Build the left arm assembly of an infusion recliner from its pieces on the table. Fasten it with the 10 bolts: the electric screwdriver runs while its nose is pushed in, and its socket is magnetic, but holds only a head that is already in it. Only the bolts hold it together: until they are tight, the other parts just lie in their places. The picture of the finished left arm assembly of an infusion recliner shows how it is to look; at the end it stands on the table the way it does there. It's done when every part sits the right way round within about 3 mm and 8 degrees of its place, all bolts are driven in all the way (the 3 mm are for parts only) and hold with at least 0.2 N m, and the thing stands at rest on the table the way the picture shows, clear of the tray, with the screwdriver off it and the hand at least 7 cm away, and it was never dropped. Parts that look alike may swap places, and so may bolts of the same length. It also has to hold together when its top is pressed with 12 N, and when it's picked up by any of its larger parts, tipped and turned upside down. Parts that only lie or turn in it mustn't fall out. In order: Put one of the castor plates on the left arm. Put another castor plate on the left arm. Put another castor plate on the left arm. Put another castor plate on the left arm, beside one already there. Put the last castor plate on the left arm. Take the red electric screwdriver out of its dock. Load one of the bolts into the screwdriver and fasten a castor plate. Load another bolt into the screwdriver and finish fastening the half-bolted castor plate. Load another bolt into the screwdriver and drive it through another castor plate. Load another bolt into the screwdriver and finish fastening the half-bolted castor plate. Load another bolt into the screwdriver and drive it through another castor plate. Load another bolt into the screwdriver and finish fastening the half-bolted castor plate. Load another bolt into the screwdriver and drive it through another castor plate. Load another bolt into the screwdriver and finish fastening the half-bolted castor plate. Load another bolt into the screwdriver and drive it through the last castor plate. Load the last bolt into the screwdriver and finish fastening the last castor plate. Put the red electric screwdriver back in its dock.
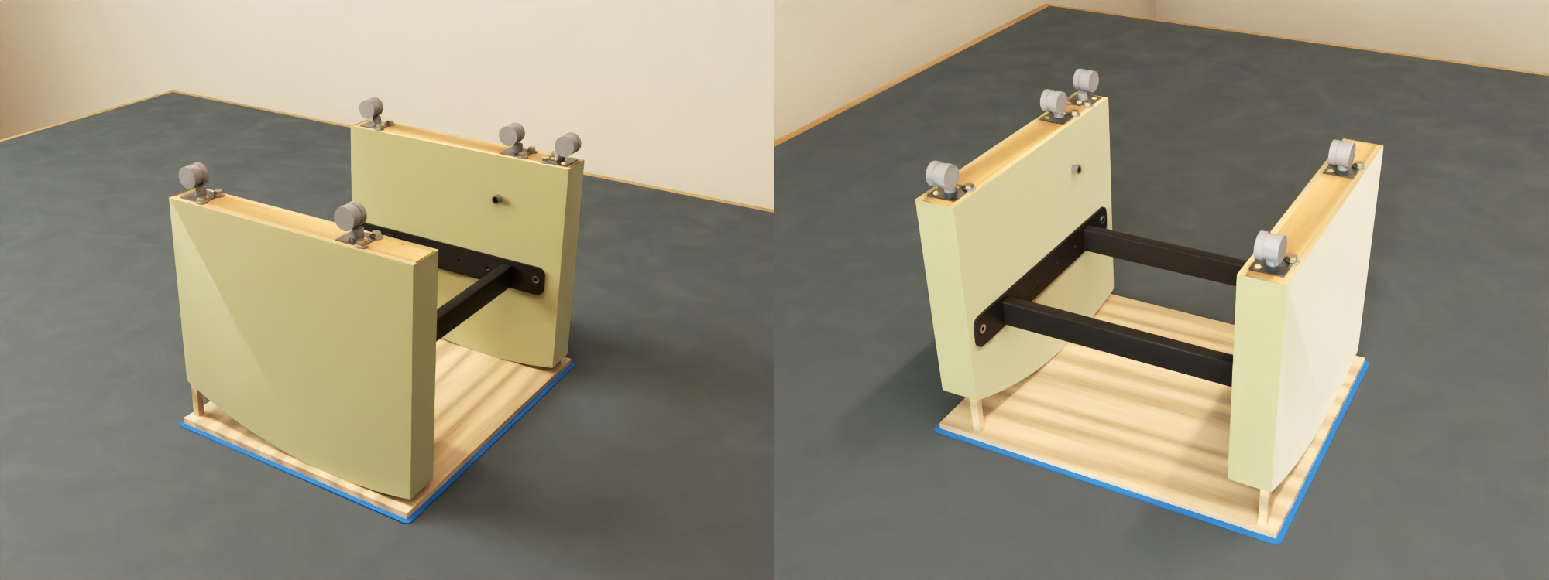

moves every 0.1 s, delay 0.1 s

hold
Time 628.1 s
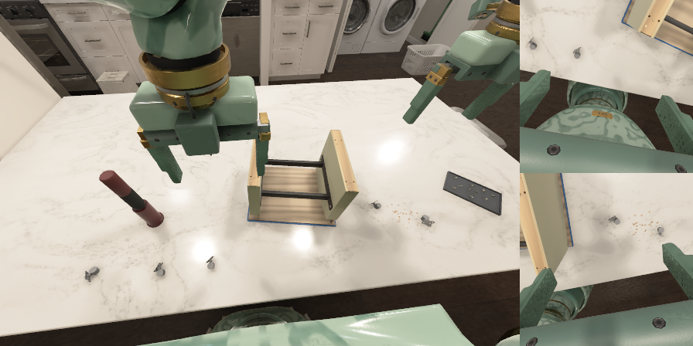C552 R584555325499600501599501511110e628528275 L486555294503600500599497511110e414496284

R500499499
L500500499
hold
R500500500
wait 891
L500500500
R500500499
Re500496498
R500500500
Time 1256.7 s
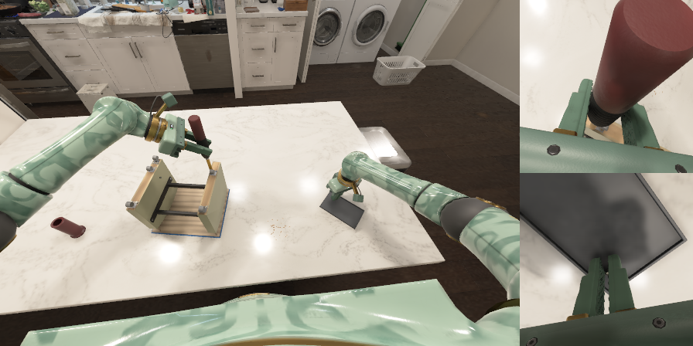C552 R578670348502600500407502464006e602585287 L464597349576563515521498402029e389571276

R500492494
R500492490 L500505499
R500497486
R501503486
R501507490
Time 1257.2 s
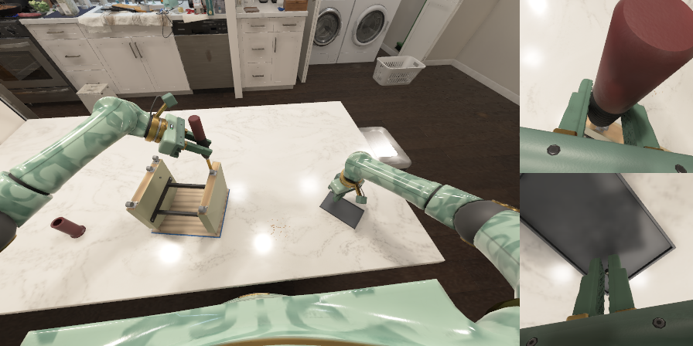C552 R578667343502600500407502464006e607583284 L464597349576563515521499402029e389571276

R500507495
R500506499
R500503500
hold
hold
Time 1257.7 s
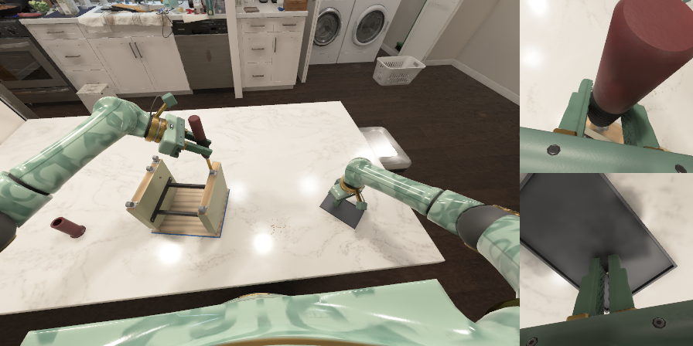C552 R578670341502600500407502464006e607584282 L464597349576563515521498402029e389571276

hold
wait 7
R500500500500501500504
hold
R500499500
R500497500
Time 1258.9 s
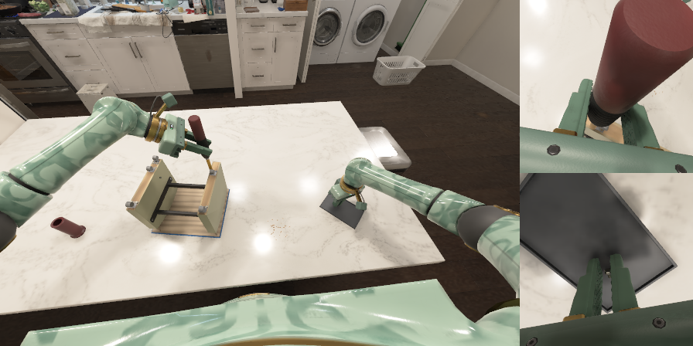C552 R578670341502600500407502464010e607584282 L464597349576563515521499402029e389571276

R500495501
R499493504
R497492506500500500512
R496492507
R496493508
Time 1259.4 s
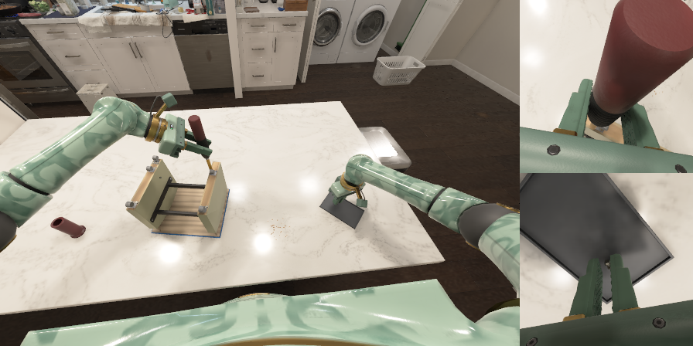C552 R578667342502600500407502464021e608583283 L464597349576563515521499402029e389571276

R497495508
R498498506
R499499503
hold
hold
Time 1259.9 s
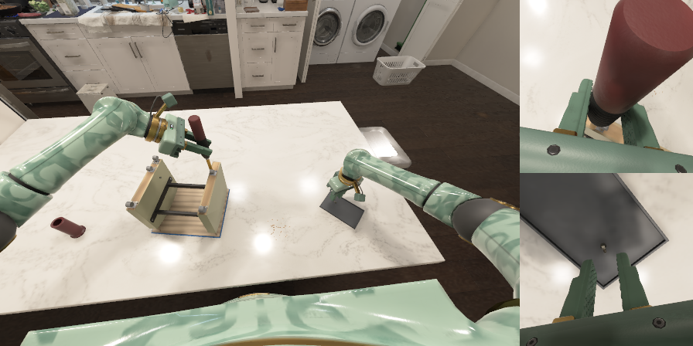C552 R576665345502600500407501464022e606583285 L464597349576563515521498402029e389571276

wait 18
R500500500500500500486
R500502500
R500505500
R500509500
R500511500
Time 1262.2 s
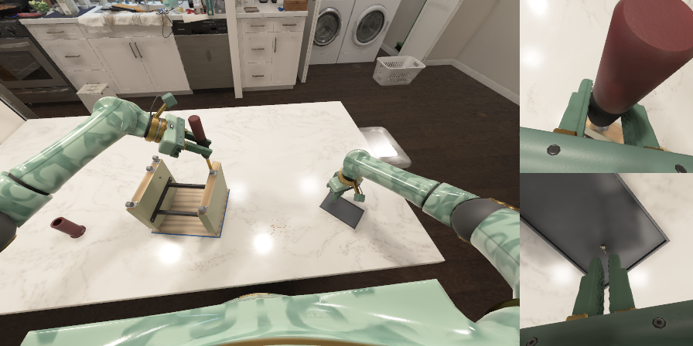C552 R576666345502600500407502464007e605583285 L464597349576563515521499402029e389571276

R499509500501499500500
R500507500
R500504500500500500500
R500502500
R500501500
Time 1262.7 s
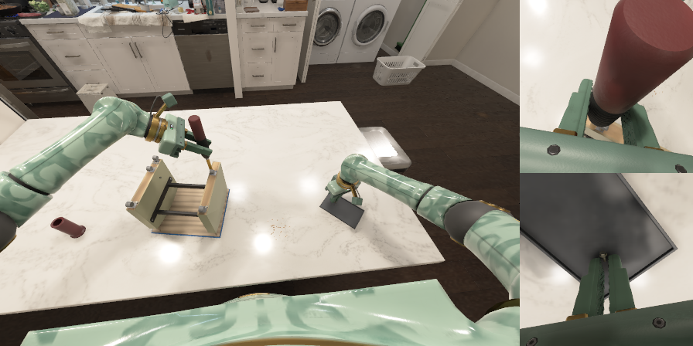C552 R576670345502600500407502464007e603585285 L464597349576563515521499402029e389571276

hold
hold
hold
hold
hold
hold
hold
hold
hold
hold
hold
hold
R500500500
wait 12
R500499499
hold
R501499500
hold
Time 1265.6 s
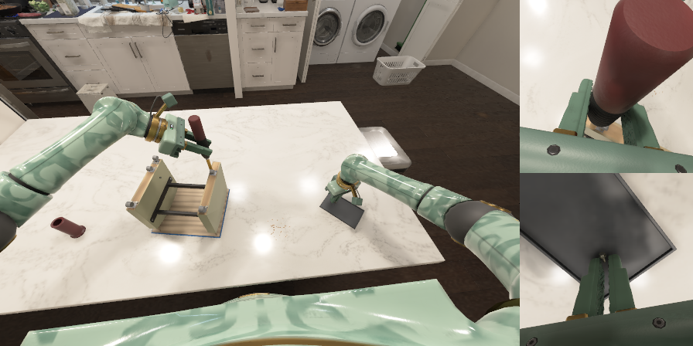C552 R576670345502600500407502464007e604585285 L464597349576563515521499402029e389571276

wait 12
R500501500
hold
hold
hold
hold
hold
hold
hold
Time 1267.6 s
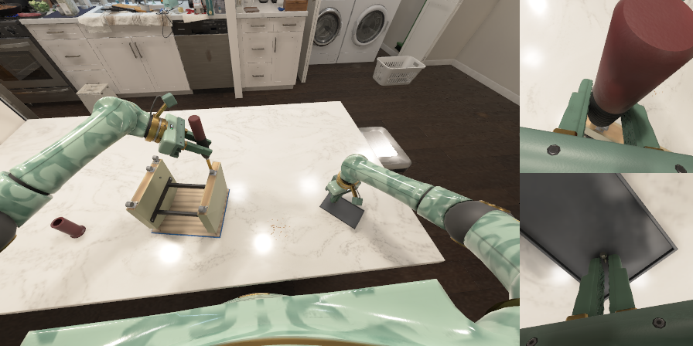C552 R577670345502600500407502464007e604585285 L464597349576563515521499402029e389571276

hold
hold
hold
hold
hold
R500499500
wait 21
R499500500
hold
hold
hold
hold
hold
hold
R500500501
hold
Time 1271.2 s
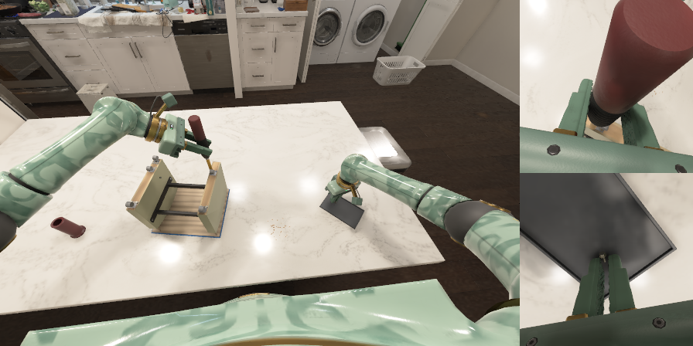C552 R576670345502600500407502464007e604585285 L464597349576563515521499402029e389571276

R500500500
hold
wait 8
R500500500500500500493
hold
hold
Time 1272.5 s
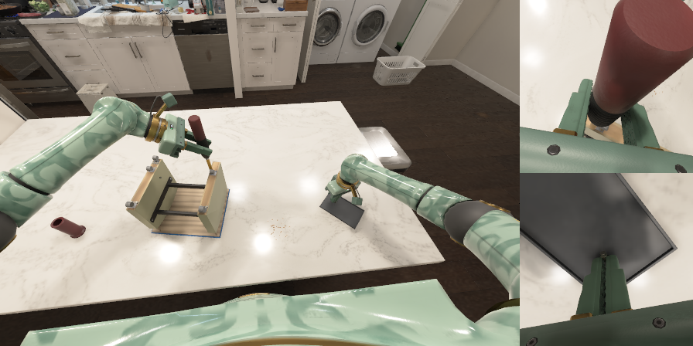C552 R576670345502600500407502464002e603585285 L464597349576563515521499402029e389571276

hold
hold
hold
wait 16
R500498500 L500504500
R500495500 L500502500
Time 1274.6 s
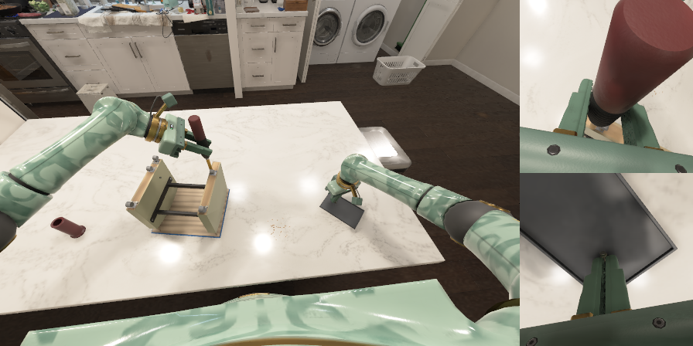C552 R576670345502600500407502464002e603585285 L464597349576563515521498402029e389571276

R498490500501503501500 L500498499
R493485500502507503500 L500492499
R486482500503514505500 L500486500
R479481499505522508500 L500476500500499499500
R472482499506529512500 L504477499500496499500
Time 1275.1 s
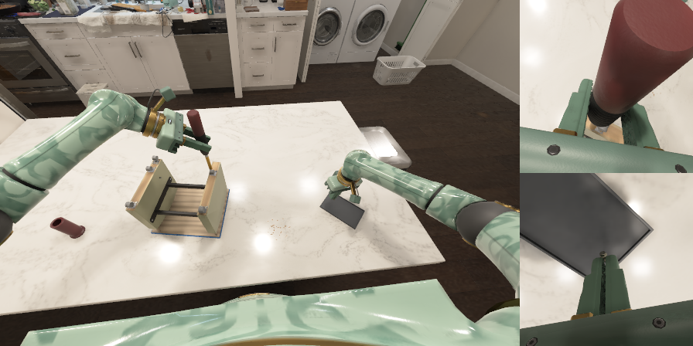C553 R572663345496600505402497480002e607583283 L464593349576563515521498402029e388569276

R467483500506534515500 L511481499499491498500
R465485500504536518500 L519491500497485496500
R465485500503537520500 L527499500496478493500
R464485500502536521500e500512485 L533505498496473491500
R463484499500536522500 L536508496496471489500
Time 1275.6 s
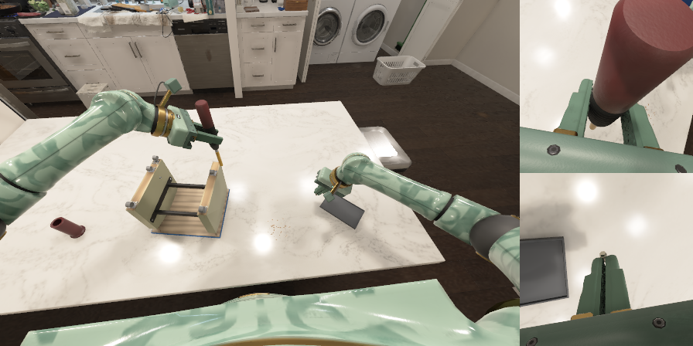C553 R553654346474594523416466543002e611585277 L474588350574559534548491413029e387568276

R464483499498534523500 L538509495496471486500
R464483499497533525500 L538510495497472484500e534548493
R464483499496532527500 L535511497498475485500
R464483499494530529500 L529512497499479487500
R464483499492529530500e478525478 L522513498500485491500
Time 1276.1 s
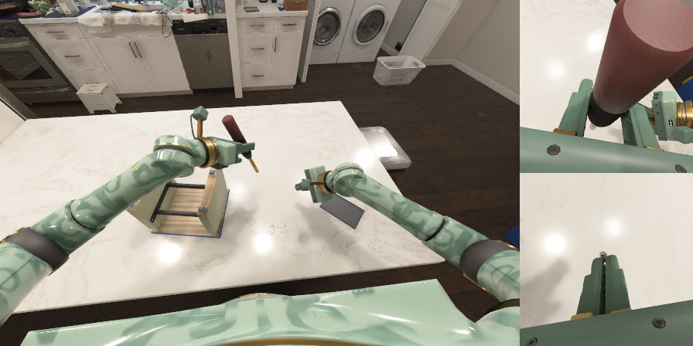C552 R533644345453578542481445581002e607593269 L493593348562544565578469446029e401587273

R464482499491528530500 L515513498500491495500
R467483499491524529500 L509511499500496497500
R471485499492520526500 L504508499
R479488500494514519500 L502504499
R486491499496509513500
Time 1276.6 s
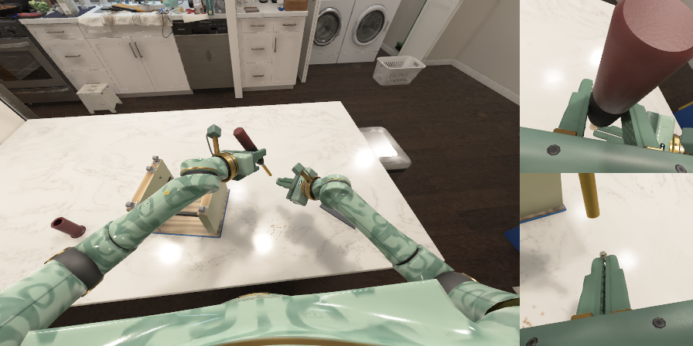C553 R515636345439557555544467583002e594607258 L499600348557539572581462456029e413599267

R492494499498504507500
R496496500
R498497500
R499498499
hold
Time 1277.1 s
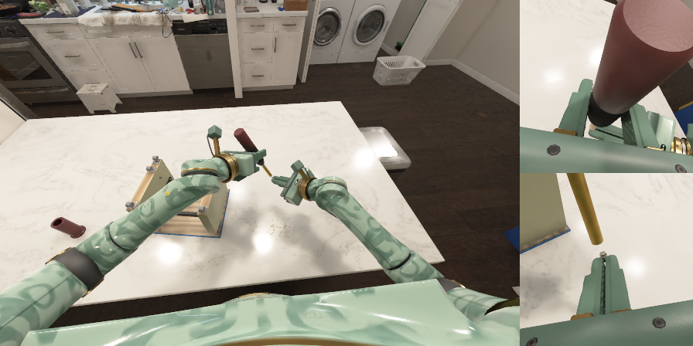C553 R512633346437553557552474581002e589609255 L499600348557539572581462456029e413599267

hold
hold
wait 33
Re504499503
Re514492511
R500499500e522485517
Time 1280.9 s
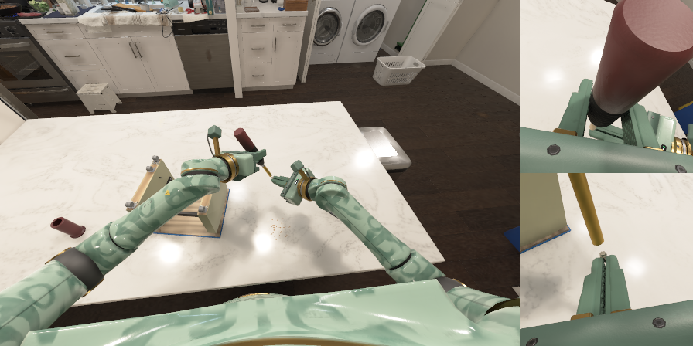C552 R512633345437553557552473581002e590609256 L499600348557539572581462456029e413599267

Re523482520
R501500499500500500500e520483519
R500498499e513488513
R499496499
R498495499
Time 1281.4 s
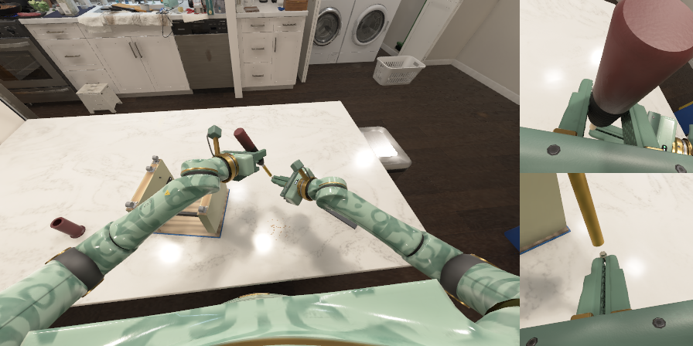C553 R512632345437553557552473581002e600601264 L499600348557539572581462456029e413599267

R497495500
R497494500
R498495499
R498496499
hold
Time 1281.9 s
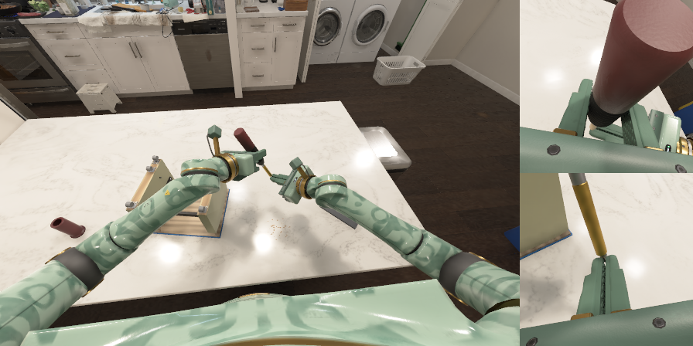C553 R511630345437553557552473581002e599601265 L499600348557539572581462456029e413599267

R499498499501502500500
R499498498502504500500
R499497498503506501500
R499497499504507501500
R500498500505508501500 L500500500500499500500
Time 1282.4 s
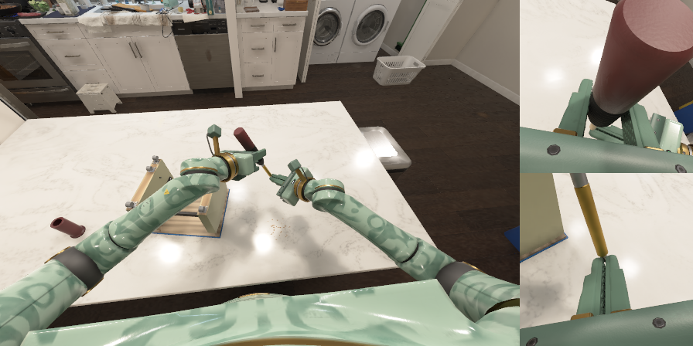C552 R510629345442551563558471576002e596604262 L499599348557540572581462456029e413599268

R499498501505510501500
R499498500506512501500
R499498499507514501500
R499498499507515501500
R500499500507515500500
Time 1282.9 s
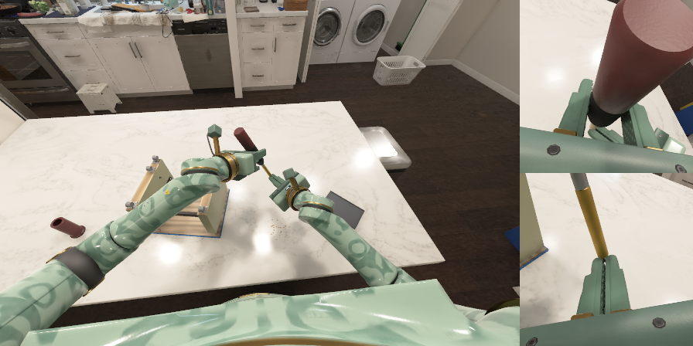C552 R510629345457543579573465559002e583613248 L499599348556540572582463457029e414599268

R501499500508515500500
R501499499507515501500
R500499499506513501500
R500500499505511500500e470498484
R500500499503506500500
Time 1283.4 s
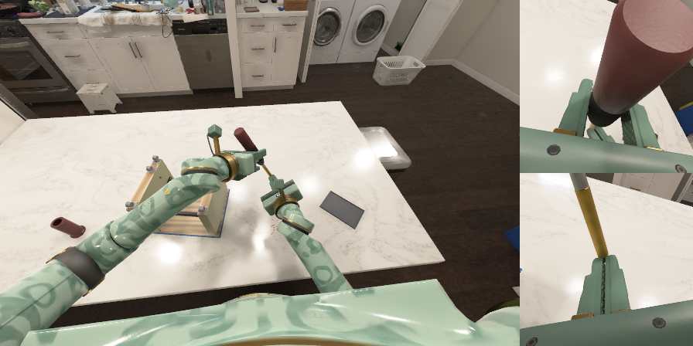C552 R511629345480532593586460532001e559616232 L499600348557540572582462457029e414599268

R501500500501502500500
hold
R500499499
hold
hold
hold
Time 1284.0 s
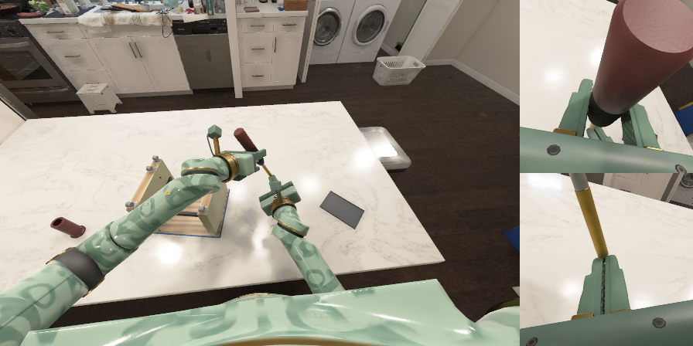C552 R511629345484531594587459528001e555616230 L499600348557540572582462457029e414599267

hold
hold
hold
hold
hold
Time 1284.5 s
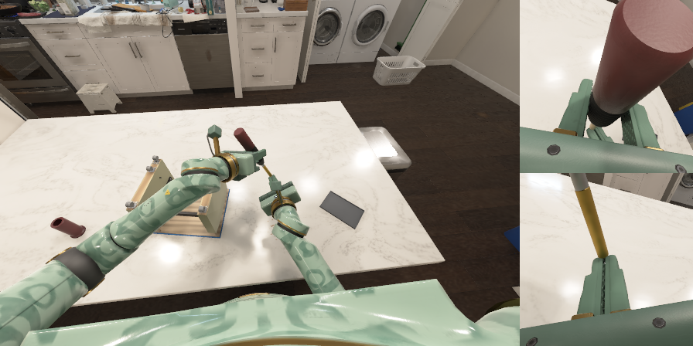C552 R511629345484531594587459528001e555616230 L499600348557540572582462457029e414599267

hold
hold
hold
hold
hold
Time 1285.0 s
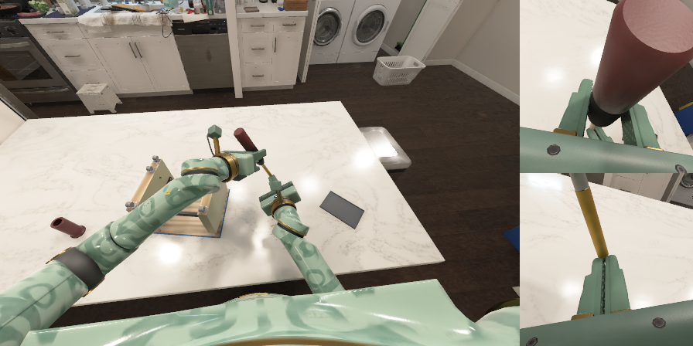C552 R511629345484531594587459528001e555616230 L499600348557540572582462457029e414599267

hold
hold
hold
R500500500500500500515
R500500500500500500510
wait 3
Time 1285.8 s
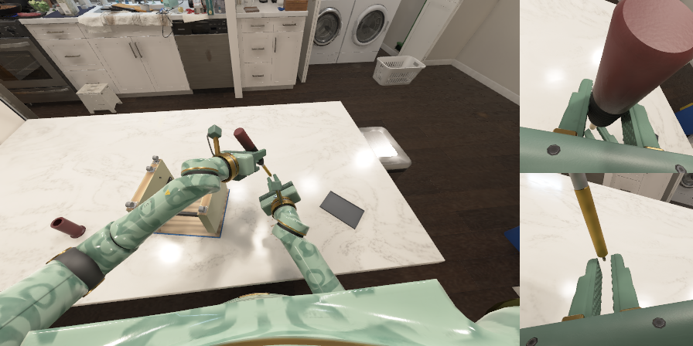C552 R511629345484531594587459528012e555616230 L499600348556540572582463457029e414599267

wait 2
R500500499 L499497499
R501500497 L498494499
R503500494 L495490500500501501500
R506500492500500500505 L492487500500503502500
R513498493498498501500 L486484500501507505500
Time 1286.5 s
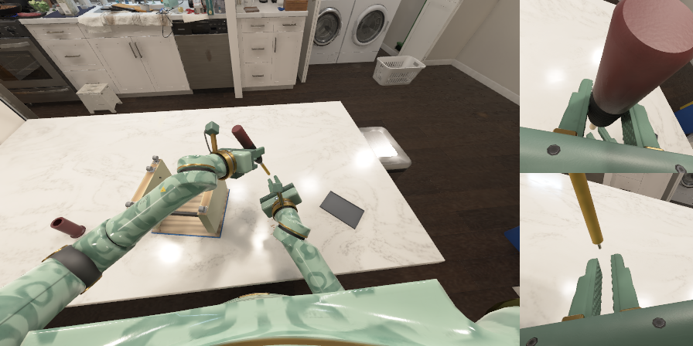C552 R512630344484531594587459529014e556615229 L498597348557541571582463456029e412598268

R521497496494496503500 L479484500502512508500
R529495503491494504500 L473485501502519513500
R534494509488492505505 L467487502502525516500
R538492513486490506500 L462488503503528516500
R540490515485490506505 L461489503504529515500
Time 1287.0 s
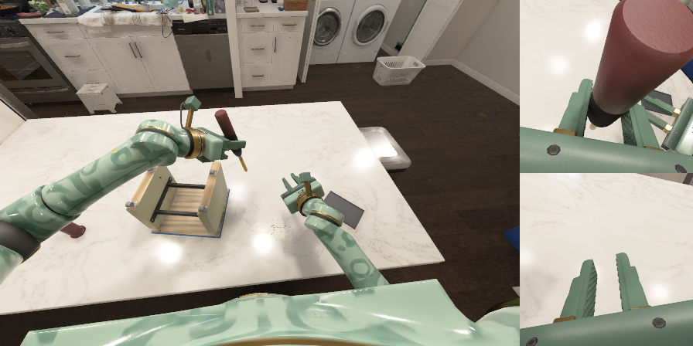C553 R526627345471543586585471543022e576615235 L484590348567552552568482429029e394578275

R541489516485490506500e571465543 L465491503505527513500
R541490515485490505503 L471495502504523509500
R539490514486491504500 L480501501503516505500
R534491512487493504500 L489506501502510503500
R525493508491495503500 L494507500
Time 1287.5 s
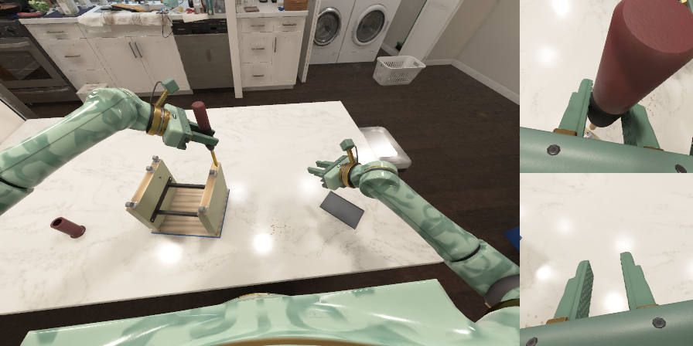C553 R547622352453560565578493563030e611595255 L469588349573562527536498407029e385564276

R516495505494497502500 L497505499500501501500
R507497502 L499502499
hold
hold
hold
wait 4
